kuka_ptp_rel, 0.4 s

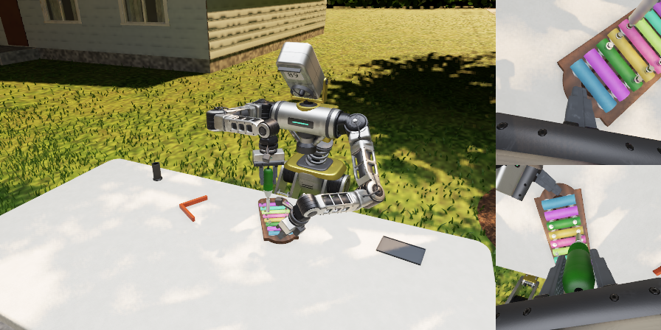R joints 97 12 -85 91 -83 97 42, 410 15 194, 0 0 -100, 63 -78 0, 36. L joints 47 29 -42 79 -101 91 110, 483 115 29, -12 -52 -85, -97 23 0, 0. Torso joints 338. Base. Camera 1456 612 835, -75 -50 -43, -54 84 -2

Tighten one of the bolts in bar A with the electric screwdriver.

R: GRIP(26.1)
